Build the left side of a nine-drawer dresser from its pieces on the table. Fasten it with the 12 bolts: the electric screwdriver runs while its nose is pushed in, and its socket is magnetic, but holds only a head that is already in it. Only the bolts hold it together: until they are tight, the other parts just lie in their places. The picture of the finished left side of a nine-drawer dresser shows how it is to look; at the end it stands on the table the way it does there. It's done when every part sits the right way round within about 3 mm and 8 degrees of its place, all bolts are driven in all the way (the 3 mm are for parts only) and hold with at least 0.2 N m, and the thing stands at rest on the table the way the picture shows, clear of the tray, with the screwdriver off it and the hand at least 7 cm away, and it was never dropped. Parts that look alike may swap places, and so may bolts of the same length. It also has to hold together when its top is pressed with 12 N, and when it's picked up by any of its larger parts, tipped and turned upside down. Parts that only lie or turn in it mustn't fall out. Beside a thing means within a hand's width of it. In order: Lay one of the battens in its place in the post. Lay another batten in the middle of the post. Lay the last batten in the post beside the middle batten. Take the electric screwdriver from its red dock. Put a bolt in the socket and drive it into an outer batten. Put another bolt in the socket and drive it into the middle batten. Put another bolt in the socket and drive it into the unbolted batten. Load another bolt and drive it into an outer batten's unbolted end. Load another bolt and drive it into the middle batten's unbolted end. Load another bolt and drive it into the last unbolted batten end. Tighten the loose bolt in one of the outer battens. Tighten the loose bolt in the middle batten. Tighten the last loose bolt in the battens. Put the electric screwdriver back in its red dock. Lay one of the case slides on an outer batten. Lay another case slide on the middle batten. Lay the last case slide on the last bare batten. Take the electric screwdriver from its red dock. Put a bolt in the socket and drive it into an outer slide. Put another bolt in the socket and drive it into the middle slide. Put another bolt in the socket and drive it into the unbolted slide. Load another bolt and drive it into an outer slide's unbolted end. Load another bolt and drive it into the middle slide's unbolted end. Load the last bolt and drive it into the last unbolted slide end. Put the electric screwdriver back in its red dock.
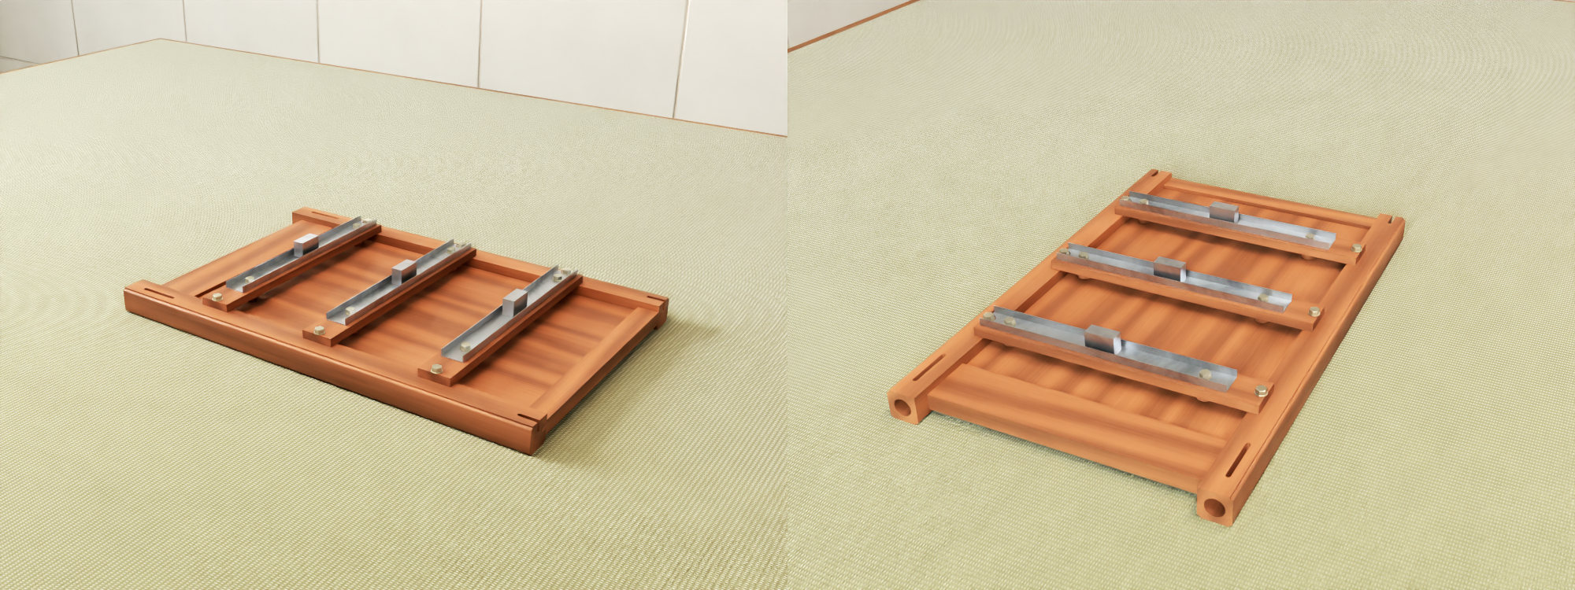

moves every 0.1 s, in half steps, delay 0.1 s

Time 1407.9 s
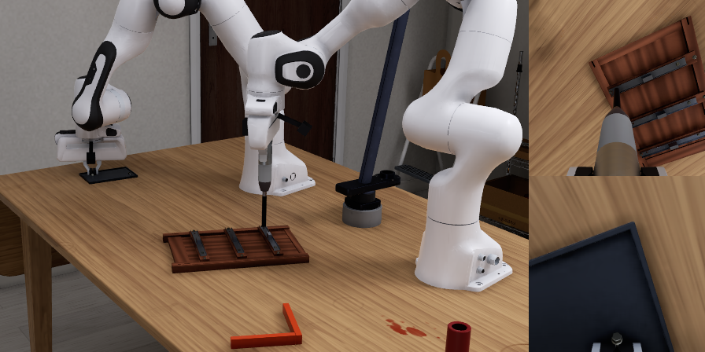C518 R379695844500600499401500483002e447557813 L506645726501600499480500402032e608538707

L498502499502500499500
L500502500
L501502502
hold
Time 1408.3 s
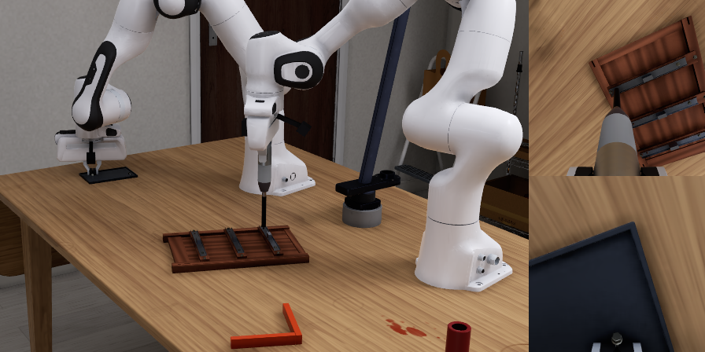C518 R379695844500600499401500483002e447557813 L505645726502600500480500402032e608538707

hold
hold
hold
hold
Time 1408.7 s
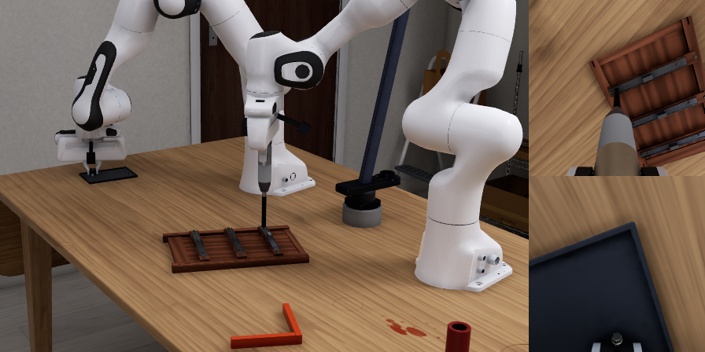C518 R379695844500600499401500483002e447557813 L505645726502600499480500402032e608538707

hold
hold
hold
hold
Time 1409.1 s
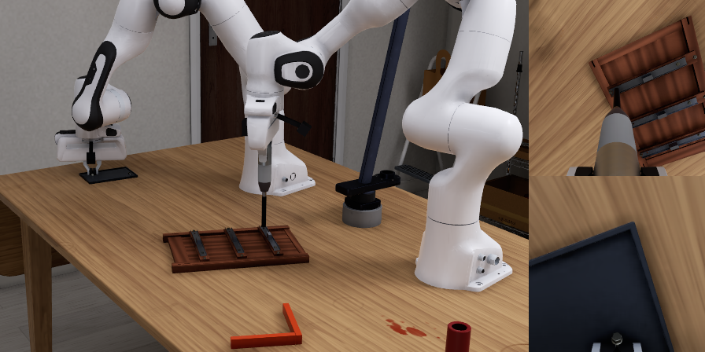C518 R379695844500600499401500483002e447557813 L505645726502600499480500402032e608538707

hold
hold
L500500500
L500498500
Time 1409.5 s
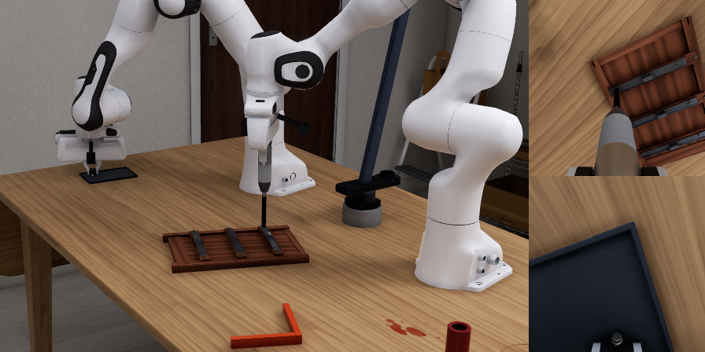C518 R379695844500600499401500483002e447557813 L505645726502600499480500402032e608538707

L500496500
hold
L498498499
hold
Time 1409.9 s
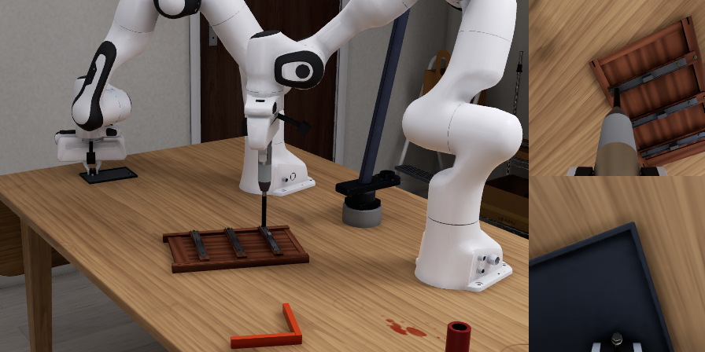C518 R379695844500600499401500484002e447557813 L505645726502600500480500402032e608537707

hold
hold
hold
L499500502
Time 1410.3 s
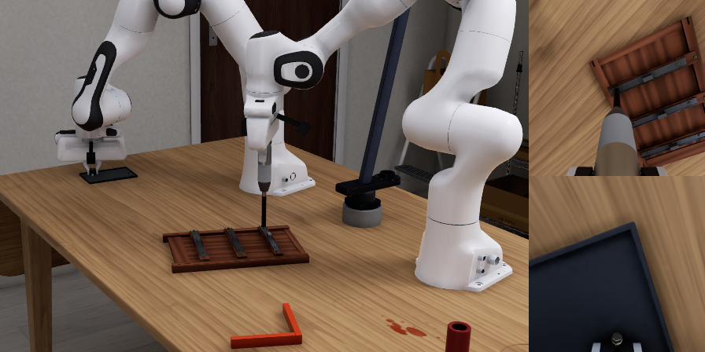C518 R379695844500600499401500484002e447557813 L505645726502600500480500402032e607537707

hold
L500502500
L498502499
hold
